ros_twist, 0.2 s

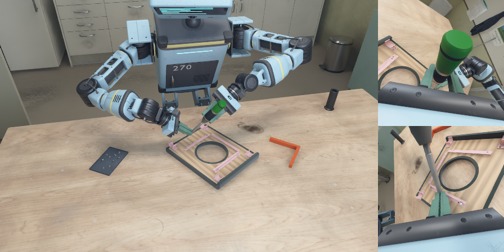R 498 -90 93, -1 76 -65, 92 -25 -30, 2. L 558 -24 203, 37 -82 -43, -58 -57 58, 31. Base. Camera 1480 -264 876, -79 14 -60, 18 98 -1

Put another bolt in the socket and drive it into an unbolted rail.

right_twist: {linear: {x: 0.000, y: 0.000, z: 0.000}, angular: {x: 0.00, y: 0.00, z: 0.00}}
right_gripper: {position: 0.000}
left_twist: {linear: {x: -0.002, y: -0.002, z: 0.000}, angular: {x: 0.00, y: 0.00, z: 0.00}}
left_gripper: {position: 0.000}
cmd_vel: {linear: {x: 0.000, y: 0.000}, angular: {z: 0.00}}
